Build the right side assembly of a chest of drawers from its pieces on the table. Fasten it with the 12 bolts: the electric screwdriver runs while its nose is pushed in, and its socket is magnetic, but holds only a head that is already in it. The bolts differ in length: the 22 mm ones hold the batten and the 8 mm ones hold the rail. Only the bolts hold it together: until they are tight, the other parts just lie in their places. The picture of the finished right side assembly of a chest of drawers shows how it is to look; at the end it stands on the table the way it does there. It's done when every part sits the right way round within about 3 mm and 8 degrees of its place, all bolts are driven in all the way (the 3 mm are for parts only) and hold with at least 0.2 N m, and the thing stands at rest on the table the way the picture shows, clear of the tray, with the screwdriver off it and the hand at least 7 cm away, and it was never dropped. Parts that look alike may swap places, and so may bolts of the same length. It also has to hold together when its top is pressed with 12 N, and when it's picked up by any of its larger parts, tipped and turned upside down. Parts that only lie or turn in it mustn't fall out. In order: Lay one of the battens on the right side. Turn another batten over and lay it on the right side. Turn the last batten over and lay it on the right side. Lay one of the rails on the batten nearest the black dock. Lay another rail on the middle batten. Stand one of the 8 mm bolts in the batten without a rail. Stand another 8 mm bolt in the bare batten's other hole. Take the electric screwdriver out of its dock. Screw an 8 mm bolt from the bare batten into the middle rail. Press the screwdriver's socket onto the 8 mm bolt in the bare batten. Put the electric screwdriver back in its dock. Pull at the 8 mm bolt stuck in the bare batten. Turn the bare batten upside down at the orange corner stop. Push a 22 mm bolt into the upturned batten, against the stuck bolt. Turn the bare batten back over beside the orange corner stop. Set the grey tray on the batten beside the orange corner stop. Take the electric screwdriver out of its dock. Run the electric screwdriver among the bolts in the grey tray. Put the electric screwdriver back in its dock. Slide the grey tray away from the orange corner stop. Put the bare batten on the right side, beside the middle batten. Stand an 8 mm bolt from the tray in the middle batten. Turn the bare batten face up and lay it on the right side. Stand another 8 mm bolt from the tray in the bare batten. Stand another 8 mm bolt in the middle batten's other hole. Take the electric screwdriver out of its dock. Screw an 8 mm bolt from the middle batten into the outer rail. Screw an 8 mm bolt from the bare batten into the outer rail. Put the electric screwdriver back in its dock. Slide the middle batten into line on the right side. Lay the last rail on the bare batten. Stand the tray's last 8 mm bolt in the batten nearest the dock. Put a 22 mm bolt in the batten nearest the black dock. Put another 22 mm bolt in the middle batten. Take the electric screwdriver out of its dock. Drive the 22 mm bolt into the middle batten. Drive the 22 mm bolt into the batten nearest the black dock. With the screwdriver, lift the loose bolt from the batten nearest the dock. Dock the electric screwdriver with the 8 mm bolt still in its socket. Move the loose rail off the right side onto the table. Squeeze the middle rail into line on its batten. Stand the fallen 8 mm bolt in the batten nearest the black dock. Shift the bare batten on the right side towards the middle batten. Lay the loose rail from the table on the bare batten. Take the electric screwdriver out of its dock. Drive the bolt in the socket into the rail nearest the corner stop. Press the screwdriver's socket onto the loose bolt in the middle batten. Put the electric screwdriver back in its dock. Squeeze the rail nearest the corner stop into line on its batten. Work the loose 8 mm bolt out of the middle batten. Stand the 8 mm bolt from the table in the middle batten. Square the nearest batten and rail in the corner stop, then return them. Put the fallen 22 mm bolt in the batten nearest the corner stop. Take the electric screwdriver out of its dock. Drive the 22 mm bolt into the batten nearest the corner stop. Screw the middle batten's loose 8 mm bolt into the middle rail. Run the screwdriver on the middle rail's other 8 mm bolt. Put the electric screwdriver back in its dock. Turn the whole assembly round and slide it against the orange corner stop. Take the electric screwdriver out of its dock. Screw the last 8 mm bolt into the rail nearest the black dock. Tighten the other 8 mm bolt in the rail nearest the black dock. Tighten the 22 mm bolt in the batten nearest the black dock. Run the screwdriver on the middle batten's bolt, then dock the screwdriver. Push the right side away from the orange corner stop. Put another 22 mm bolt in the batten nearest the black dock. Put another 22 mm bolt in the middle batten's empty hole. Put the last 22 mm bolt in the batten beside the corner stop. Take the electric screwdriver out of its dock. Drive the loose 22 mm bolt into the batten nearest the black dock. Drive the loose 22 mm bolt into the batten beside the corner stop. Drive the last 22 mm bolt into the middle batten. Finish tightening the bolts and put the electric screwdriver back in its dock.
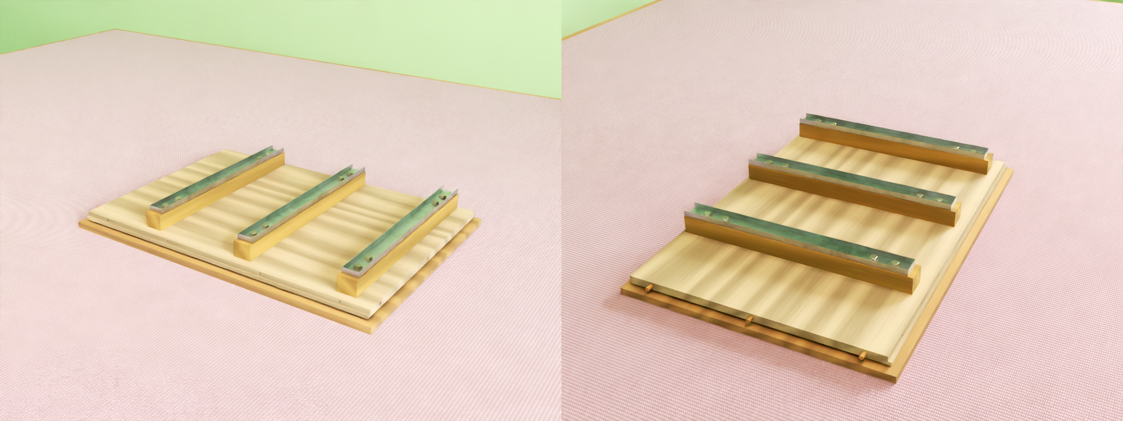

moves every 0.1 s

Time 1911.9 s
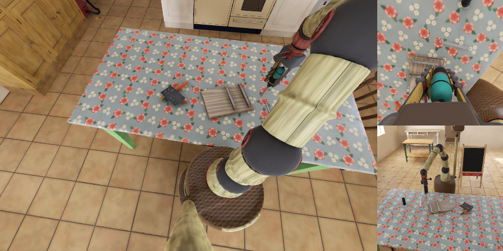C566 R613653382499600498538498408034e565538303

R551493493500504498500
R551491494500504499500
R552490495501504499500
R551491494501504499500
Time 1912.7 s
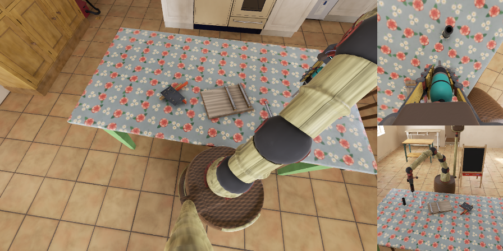C566 R656648377500600498527498404034e586546308

R548494497500503499500
R543496497500502499500
R539497496501502498500
R534499496
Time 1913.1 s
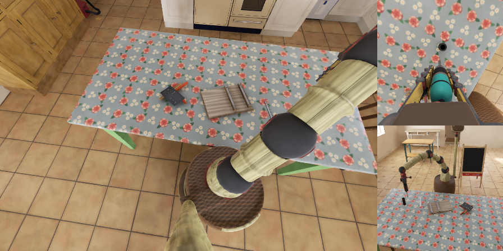C566 R675648376500600498523498403034e597554311

R531500496
R526501496
R521500495
R514498496
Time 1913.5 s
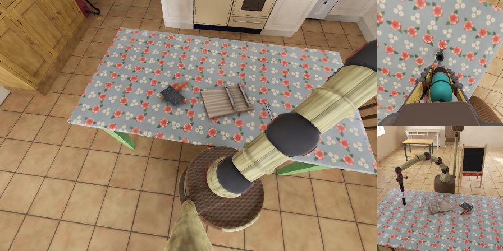C566 R687649375501600498523498403034e604561313

R507498497
hold
R500497498
hold
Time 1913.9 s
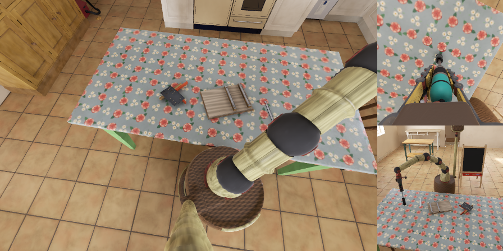C566 R689649375501600498523498403034e606562313

hold
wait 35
R499499499
R499502499
R499507499
